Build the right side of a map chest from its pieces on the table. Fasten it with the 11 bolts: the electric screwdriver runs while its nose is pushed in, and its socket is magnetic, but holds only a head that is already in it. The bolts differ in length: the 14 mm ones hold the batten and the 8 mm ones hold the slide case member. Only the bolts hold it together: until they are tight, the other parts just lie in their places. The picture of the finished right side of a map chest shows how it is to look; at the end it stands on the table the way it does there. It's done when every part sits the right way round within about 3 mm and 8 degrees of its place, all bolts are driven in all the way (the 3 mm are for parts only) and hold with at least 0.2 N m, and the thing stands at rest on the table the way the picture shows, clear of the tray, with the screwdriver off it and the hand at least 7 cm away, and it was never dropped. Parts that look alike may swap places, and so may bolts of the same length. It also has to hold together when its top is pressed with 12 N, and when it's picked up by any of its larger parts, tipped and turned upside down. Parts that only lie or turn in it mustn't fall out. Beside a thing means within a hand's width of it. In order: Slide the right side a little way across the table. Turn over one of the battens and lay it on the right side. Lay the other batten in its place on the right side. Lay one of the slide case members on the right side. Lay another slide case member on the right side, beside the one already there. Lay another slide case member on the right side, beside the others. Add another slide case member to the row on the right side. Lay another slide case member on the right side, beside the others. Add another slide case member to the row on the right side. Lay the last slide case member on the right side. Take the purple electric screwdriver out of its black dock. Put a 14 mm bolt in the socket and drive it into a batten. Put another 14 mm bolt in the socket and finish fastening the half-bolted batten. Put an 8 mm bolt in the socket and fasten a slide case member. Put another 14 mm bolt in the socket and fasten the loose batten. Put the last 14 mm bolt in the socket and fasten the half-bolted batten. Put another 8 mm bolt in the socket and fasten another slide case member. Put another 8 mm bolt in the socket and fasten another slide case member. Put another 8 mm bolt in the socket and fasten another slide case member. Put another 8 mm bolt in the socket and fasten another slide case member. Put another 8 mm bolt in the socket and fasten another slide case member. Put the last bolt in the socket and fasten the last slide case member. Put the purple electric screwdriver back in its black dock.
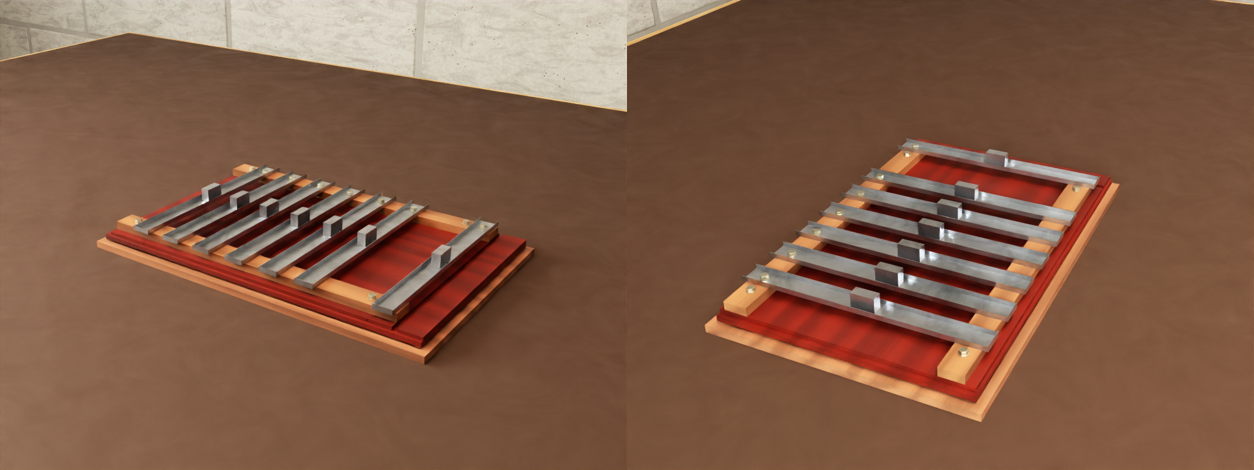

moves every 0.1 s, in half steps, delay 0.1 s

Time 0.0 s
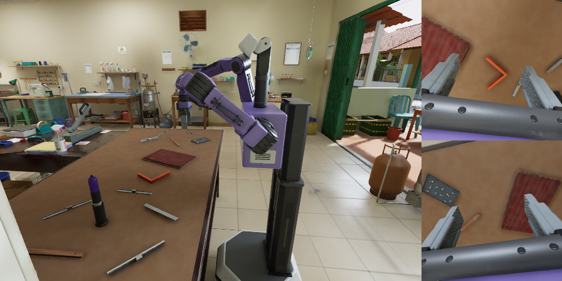C519 R483563605500600500491500400094e539492544 L466571515500600500489500401094e490515434

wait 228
R505502506500502500500
R519508522497506500500e497500508
R542516544497512500500e494500515
R568526569494518501500e488500523
R598536586494524501500e484500531
R626542598493530502500e482502537
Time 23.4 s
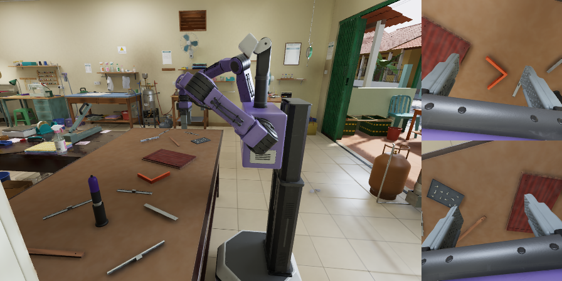C519 R488565611499600499485498401094e538492546 L466571515500600500489500401094e490515434

R654546599496534502500e480504540
R674548592497538500500e480506543
R690546576501540498500e477506543
R698542557502542497500e477508540
R693534536505540496500e478510536
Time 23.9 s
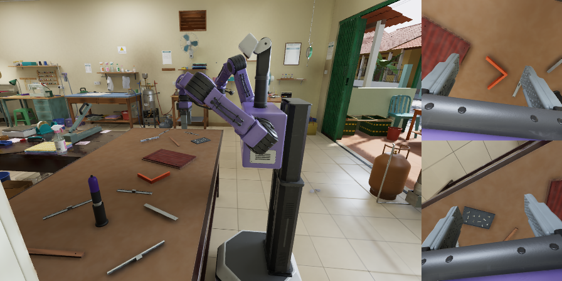C519 R519575631497600495462494408094e535493555 L466571516500600500489500401094e490515434

R681526516506536495500e480510533
R656516503506532495500e481510528
R628510494505526494500e483508522
R594504491505520494500
R557504491504512495500e490506507
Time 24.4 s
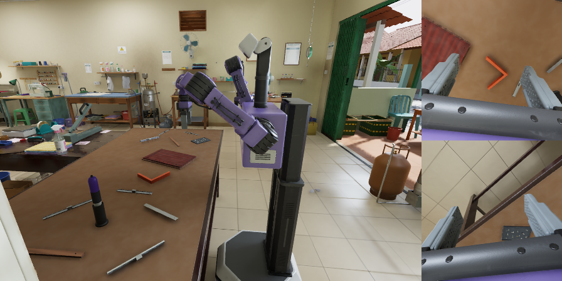C519 R555580635497600499439497420094e531494563 L466571516500600500489500401094e490515434

R528500496
hold
hold
hold
hold
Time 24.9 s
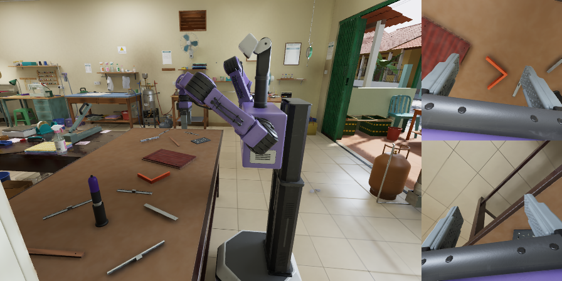C519 R562580635499600500435500424094e530495564 L466571515500600500489500401094e490515434

hold
hold
B494500500
B485500500
B480500500
B487500500
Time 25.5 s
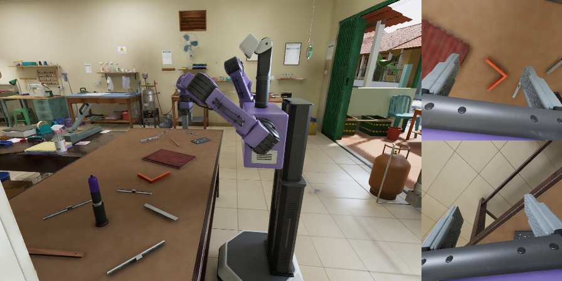C519 R565580634500600500435500424094e533495563 L469571515501600499489500401094e492515434

R506500499 L504498501 B495500497
R500502500501502498500 L492504507500502500500 B500500491
R506502502500504497500 L489506514500504497500 B501500483
R527500501500506500500 L505500524500506500500 B501500475
R544500501499508502500 L517496528500508500500 B500500468
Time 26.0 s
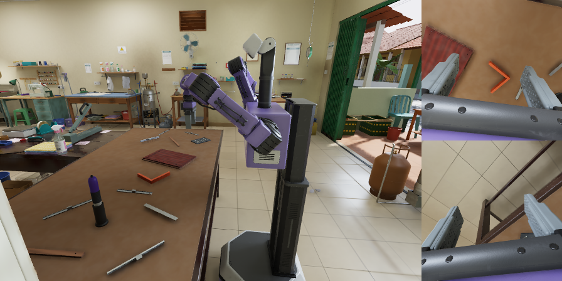C519 R573580634500600501432501427094e538495564 L472571519501600500484500401094e494516436

R548500499500508500500 L517496530499508502500 B499500461
R542500497500508500500 L511500528500508500500 B500500455
R536500495501508498500 L507502528500508500500 B500500448
R535500494500508500500 L508502526500508500500 B500500442
R539500492500508500500 L513500525500508500500 B500500436
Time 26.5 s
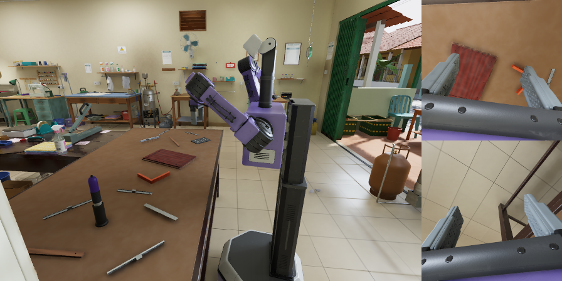C519 R604580631500600501418500442094e552494571 L481571540500600499464499407094e488516454

R539500492500508500500 L518498523502508501500 B500500431
R536500489e510500513 L517498520 B500500426
R527500488500506500500 L514500518500506500500 B500500422
R522498487500506500500 L512500514500506500500 B500500419
R521500488500506500500 L510500513 B500500416
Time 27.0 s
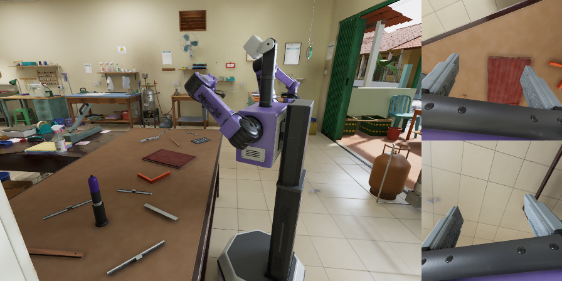C519 R644580616500600501405500469094e575494576 L500570566500600499438499422094e484516480

R520500487 L513500510500504500500 B500500413
R517500488500504500500 L511498508500504500500 B500500410
R514498488 L511500506 B500500409
R510498490 L509500504 B500500408
R506500492 B500500408
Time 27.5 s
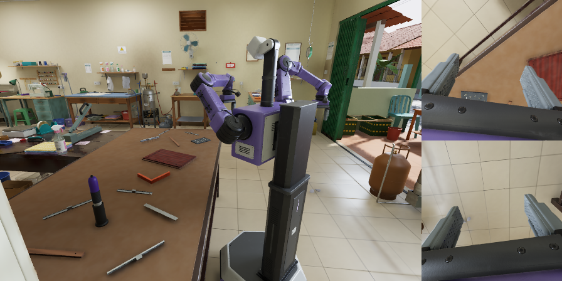C519 R682580586500600501400500503094e604494573 L529571587500600499415499447094e487517511

R504500495498502499500 L504500501501502498500 B500500408
R500500497 L500498500 B500500410
R497500500 L497500498 B500500412
R495500506500498500500 L494498498502498501500 B500500414
R496500509 L491500498 B500500416
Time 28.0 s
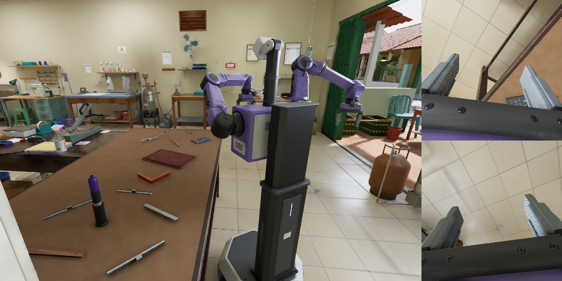C519 R706581548500600500406500535094e628494560 L561571597500600499403500477094e498517538

R496498512501496498500 L491500498500496500500 B500500420
R495498514 L488500499 B500500425
R493498520500496500500 L483500500500496500500 B500500430
R492498524500496500500 L479500502500496500500 B500500434
R493500525500494500500 L479500502500494500500 B500500440
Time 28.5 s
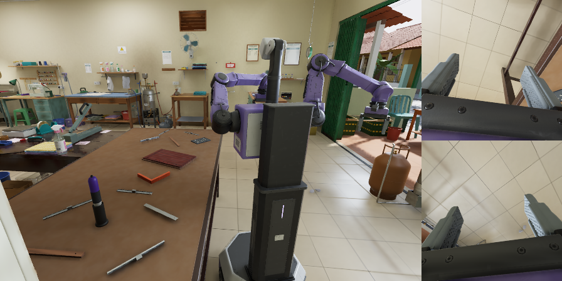C519 R716580515500600500417500556094e643494544 L587571597500600500400500501094e511517557

R497500528500494500500 L479500502500494500500 B500500446
R496500532500494500500 L476500502500494500500 B500500452
R496500535500494500500 L474500505500492500500 B500500458
R495500536500492500500e485504516 L472498507500492500500 B500500466
R495500539500492500500 L470500507500492500500 B500500473
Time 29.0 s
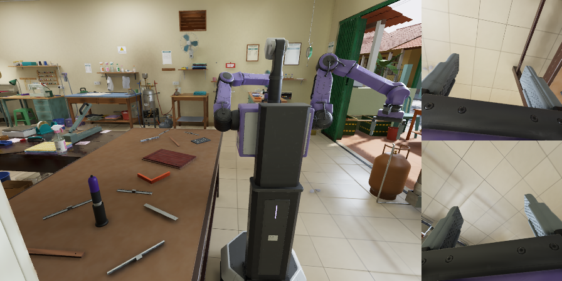C519 R718581496500600500425500567094e649494533 L601571595500600500401500513094e520516568

R499498542500492500500 L468498509500492500500 B500500481
R499498542500492500500 L467500507500492500500 B500500488
R499498542500492500500 L467500507500492500500
R497500540500492500500 L471500505500492500500
R496500535501492498500 L475500506
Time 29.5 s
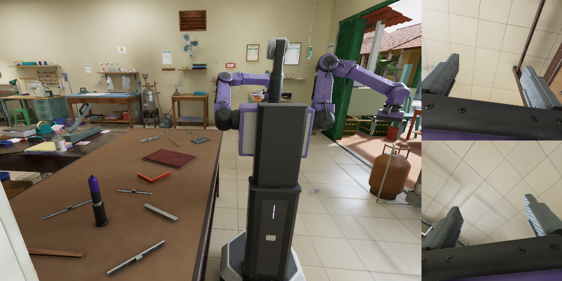C519 R718580498500600500425500566094e648495531 L599571595500600500401500512094e519516572

R498500523 L482500504500496500500
R499500514
R501500506502498501500 L496500499500498500500
hold
hold
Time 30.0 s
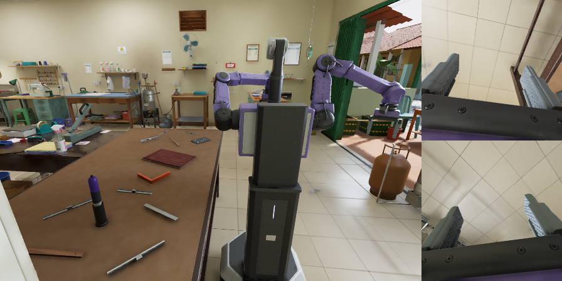C519 R717580502501600500423500563094e645495532 L596571596500600500400500510094e516516571

hold
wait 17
L495498504
L487498508500498497500
L476496515496496495500
L463496522496494492500e453520512
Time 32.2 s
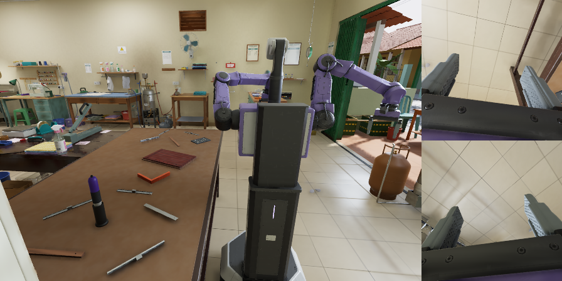C519 R717581502500600501422500563094e646495532 L596570596500600500400500509094e515516571

L449496527494492491500
L436498535494490488500e426536514
L425498539494486485500e414540510
L410504542494484485500e404550508
L396508544492480484500e396554499
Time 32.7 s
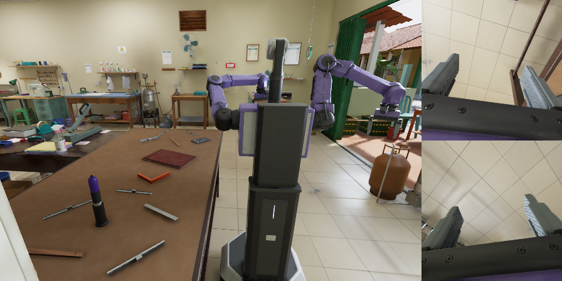C519 R717581502500600501422500563094e646495532 L585570602508600496400508503094e502521574

L383516545492478484500e387562490
L370522542494476485500e384570478
L358530538494472485500e379576464
L347538533495470486500e380580449
L338544523496466489500e382580433
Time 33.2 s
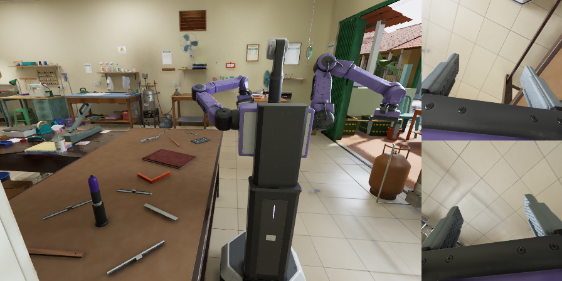C519 R717581502500600501422500563094e646495532 L560573611521598494403520486094e478535571

L329552511496464492500
L324558497496460495500e398576400
L322562483497460498500
L323564469496458502500
L324562454495458506500
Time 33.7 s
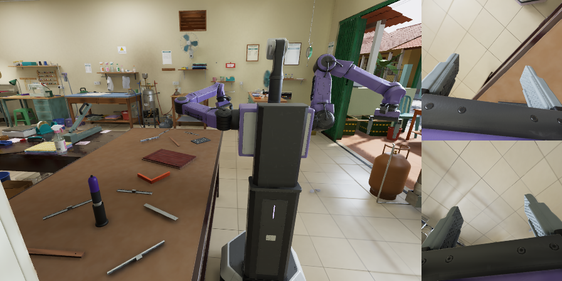C519 R717581502500600501422500563094e645495532 L525584613529596499412526461094e454551552

L329560441494458511500
L337556430493458512500e462536361
Re503494500 L348550420494460515500e475524363
L360542414492462517500
L370536407493464520500e498500373
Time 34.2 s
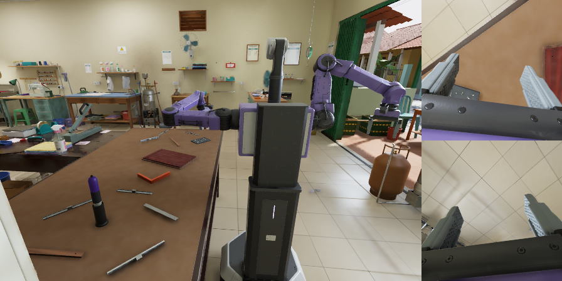C519 R717580502500600501422500563094e646494532 L489596601524597504427520435094e443561523

Re497502500 L384524408492466521500
L400520410493470520500e514486392
Re497506500 L416516416493474520500
L428508426492478517500e519478422
Re497508500 L441506435494482515500
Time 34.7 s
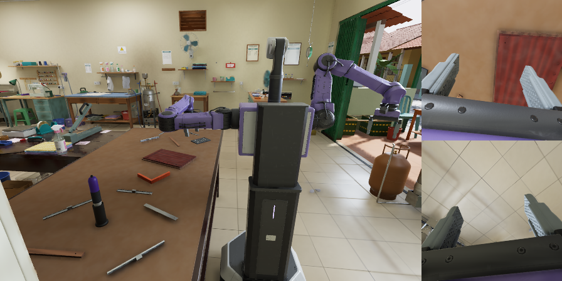C519 R717580502500600501422500563094e646494532 L465602582509599503443508418094e445560498

L456500449493486512500e516476452
L469502461496488509500
L482500477495492506500
L491500488498496503500
hold
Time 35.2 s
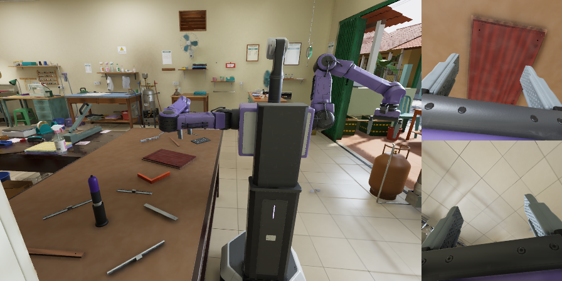C519 R717580502500600501422500563094e646494532 L456603571501600500452500412094e448557488

hold
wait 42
L497500500500498500500
L490502503500488500500
L480504507500472497500
L465504513498450496500
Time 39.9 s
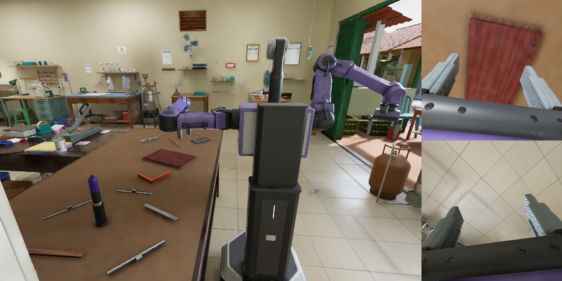C519 R717581502500600501422500563094e646494532 L455603571500600499453499412094e448557488

L450506520499430494500
L438508526499414494500
L430512530500406493500
L429512531500400493500
L426514532502398494500
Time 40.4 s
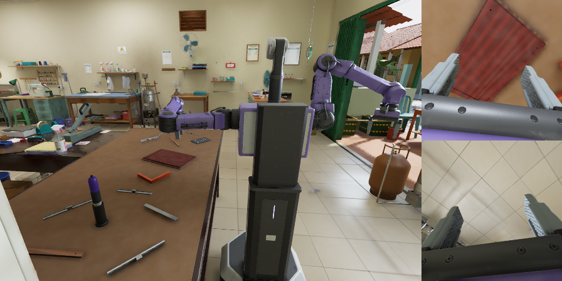C519 R717581502500600501422500563094e646494532 L445605575505600500501500400094e447560492

L426518532504398495500
L424520530505398494500
L423524532506400495500
L423526532506398495500e496514522
Re498502499 L422528534507398498500
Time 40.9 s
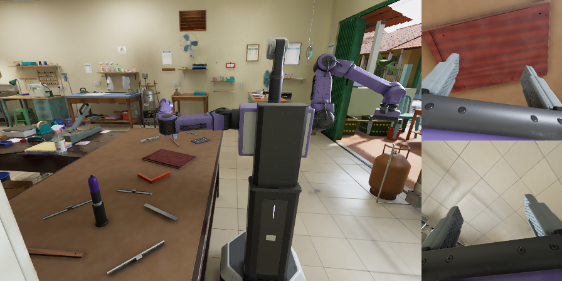C519 R717581502500600501422500563094e646494532 L429609582508599506569499428094e445564497

L422530534508398499500e495512524
Re497506500 L422536534509398502500
L420538532509398502500
L419542534509398502500
L417546530510398503500
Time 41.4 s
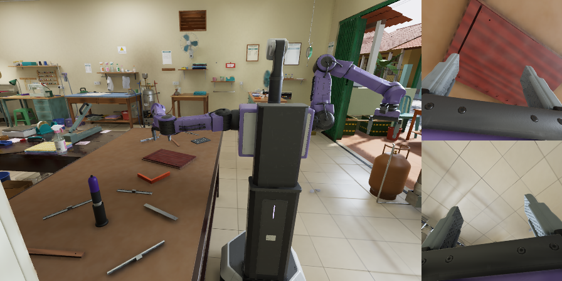C519 R717580502500600501422500563094e645495532 L412615588501599515600499494094e444566503

L415548529509400504500
L417550527508400506500
L419554527507402508500
L426556524507410508500
L440558520505426506500
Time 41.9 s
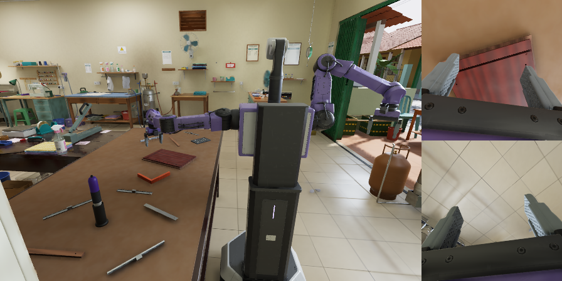C519 R717580502500600501422500563094e646495532 L393627594486598515573500569094e443566516

L455556516504446505500
L474552508502468504500
L488546503502484504500
L497536500
L500526500
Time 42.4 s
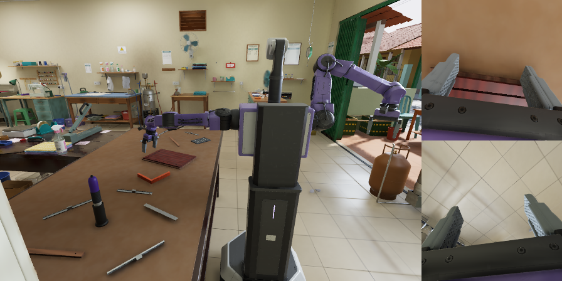C519 R717580502500600501422500563094e646495532 L386637597479597511548500588094e444565524

hold
hold
hold
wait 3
L502502501
L502506501
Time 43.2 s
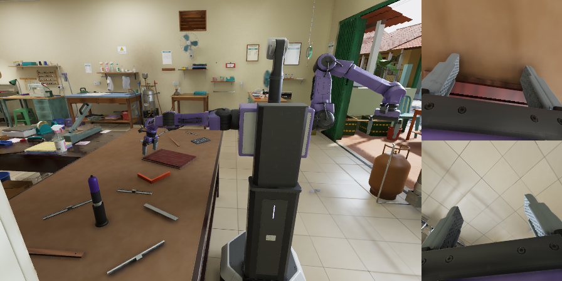C519 R717581502500600501422500563094e646495532 L386641597478597512547500588094e444565525

L502510501
L500512500
L500512500
L500512500
L500512500
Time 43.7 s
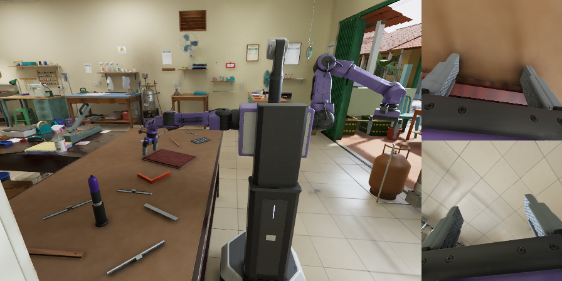C519 R717580502500600501422500563094e646495532 L386643597478597511547500588094e444565526

L501512498
L501510498
L500500500
hold
hold
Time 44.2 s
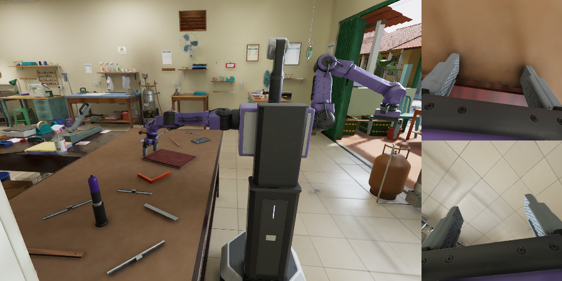C519 R717581502500600501422500563094e646495532 L386644597478597512547500588094e444565526

hold
hold
hold
hold
L500498500
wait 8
L503500500
L504500498
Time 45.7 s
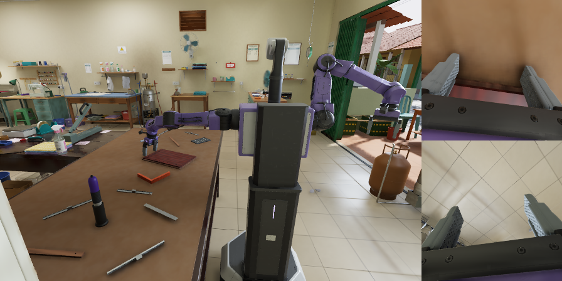C519 R717580502500600501422500563094e646495532 L386644597478597512547500588094e444565526

L509498494
L513498492
L521498488
L525500487
L532500484
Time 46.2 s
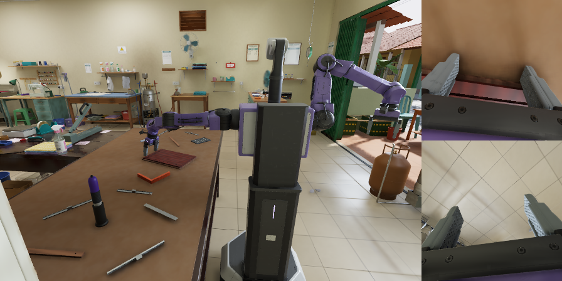C519 R717580502500600500422500563094e646495532 L388644596478597512547500588094e444565523

L534500481
L540500480
L541500479
L544502478
L544504475
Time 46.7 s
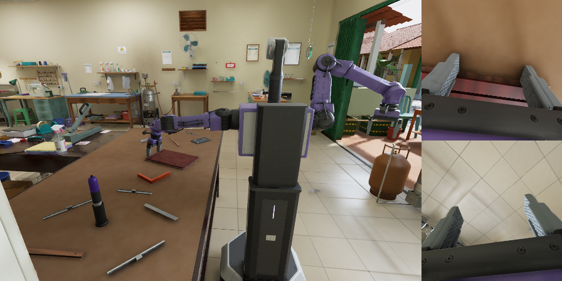C519 R717580502500600500422500563094e646495532 L394643593477597512547500588094e443567515

L544504475
L541506476
L536504479
L529504482
L524504485
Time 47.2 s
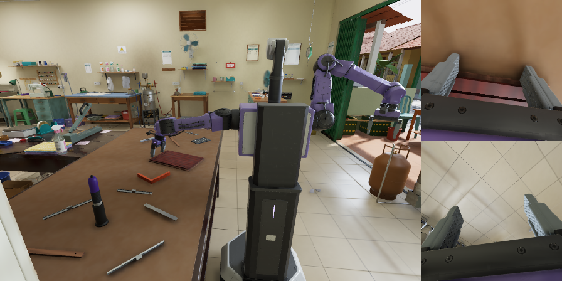C519 R717581502500600501422500563094e646495532 L402643588477597512547500588094e444569507

L517504490
hold
hold
hold
hold
hold
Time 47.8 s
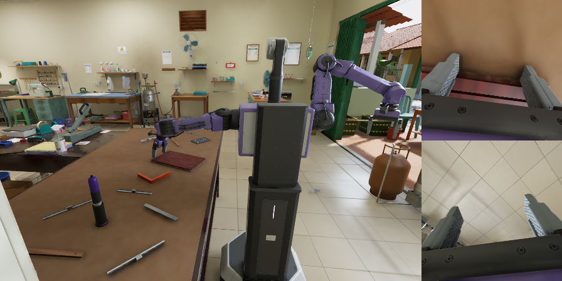C519 R717580502500600501422500563094e646495532 L405643587478597512547500588094e444569504

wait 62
L504502498
L504498498
L503490500
L501474498
L500454497500498497500
L496434495498488496500
L495418494498474493500
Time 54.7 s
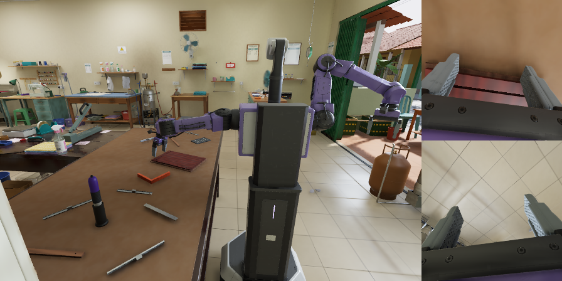C519 R717581502500600501422500563094e646495532 L405638586479597512547500588094e444569503

L493404490496456489500
L492396487496438485500
L492392481497422480500
L494392478498412476500
L494398478501410476500
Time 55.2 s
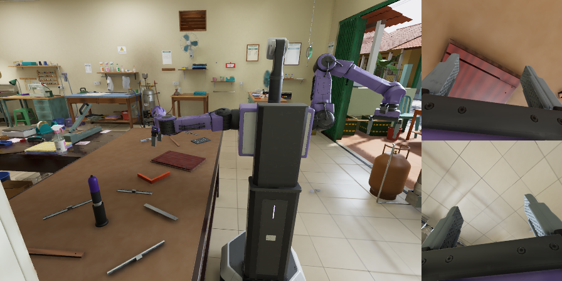C519 R717581502500600501422500563094e646495532 L404618584485599503510498600094e444567505

L494408481501416478500
L495426486500432483500
L497444490501450486500
L499468494502470491500
L498484496501484496500
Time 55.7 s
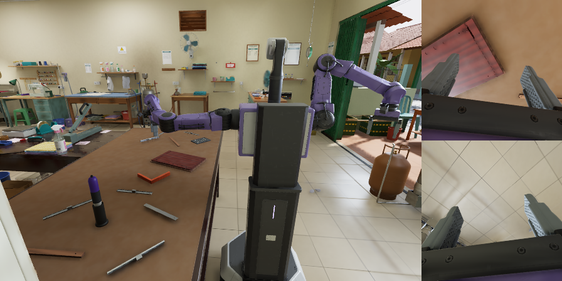C519 R717581502500600501422500563094e646495532 L403601580499600500459499591094e443564509

hold
hold
hold
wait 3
B502500500
B509500500
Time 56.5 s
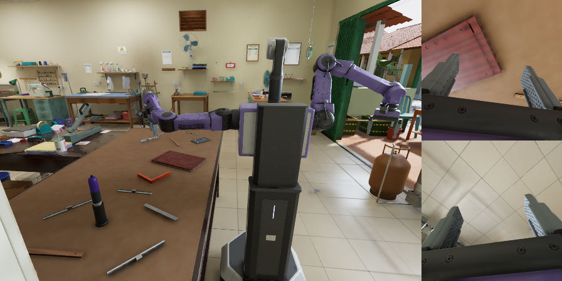C519 R717580502500600501422500563094e646495532 L403600580500600500455500589094e443564509

B521500499
R500500503 L502502507 B534500498
L503502512 B545500498
R502500504 L503502512 B554500498
B562500497
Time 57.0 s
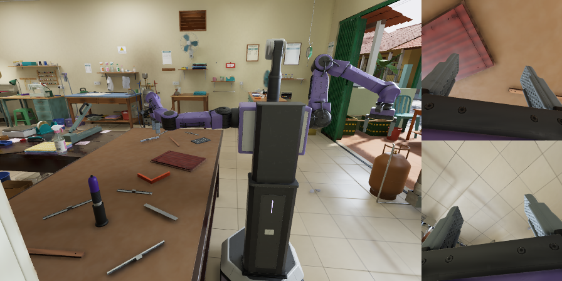C519 R718580513500600501423500563094e647495544 L404599592500600501455499589094e444564522

R500500497 L502500504 B567500496
R500502500500502500500 L504500505499502502500 B570500496
B571500497
B570500497
R501500498 B566500497
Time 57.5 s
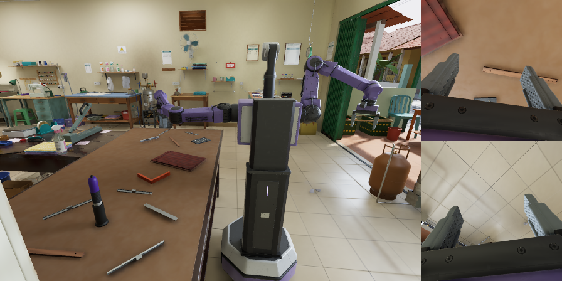C519 R721581545500600501424500565094e651495576 L409600628499600500457500590094e448564557

L500500497 B560500497
B551500497
B541500497
R500500497 L499498494 B530500498
R500500497500498500500 L497498490501498498500 B519500499
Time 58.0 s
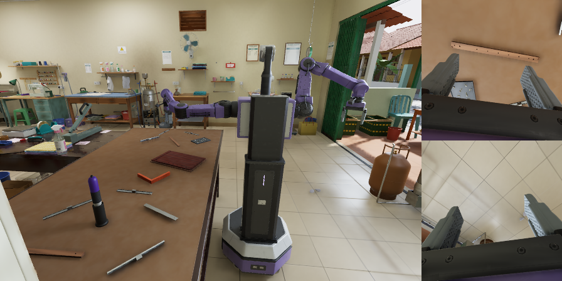C519 R725581572500600500424500565094e654495604 L413600659499600500458500591094e451564586

R500500500 L496498489
R500498500 L496498489
R500498500 L497498490
L498498493
hold
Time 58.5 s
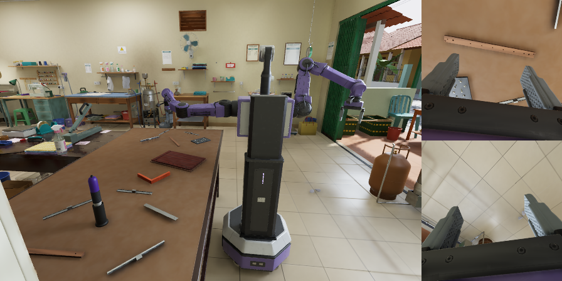C519 R725580576500600500424500565094e654495609 L413599662500600500457500590094e451564591

hold
L500500500
hold
hold
L502500501
